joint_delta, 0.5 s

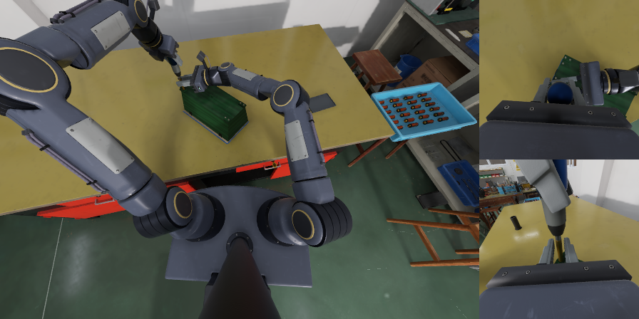R joints -16 83 27 43 40 41 79, 613 295 947, 6 97 -24, 100 -6 0, 19. L joints 18 29 22 73 -26 55 -10, 621 289 1037, 43 -11 -90, -26 -97 -1, 35. Torso joints 476. Base. Camera 32 5 1466, 39 2 -92, 5 -100 0

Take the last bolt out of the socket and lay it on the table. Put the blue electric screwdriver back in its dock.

R562477648690581176353500 L556532564451546558288465 B500500500
